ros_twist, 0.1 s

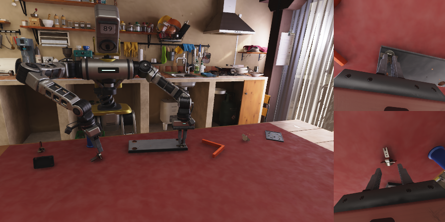R 448 -78 823, -10 25 -96, -93 -37 0, 46. L 449 343 810, -1 -1 -100, -15 -99 1, 12. Base. Camera 1375 -46 1274, -91 30 -29, 30 95 3

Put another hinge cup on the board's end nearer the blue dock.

right_twist: {linear: {x: 0.000, y: 0.000, z: 0.000}, angular: {x: 0.00, y: 0.00, z: 0.00}}
right_gripper: {position: 0.046}
left_twist: {linear: {x: 0.005, y: -0.001, z: -0.018}, angular: {x: 0.00, y: 0.00, z: 0.00}}
left_gripper: {position: 0.000}
cmd_vel: {linear: {x: 0.000, y: 0.000}, angular: {z: 0.00}}
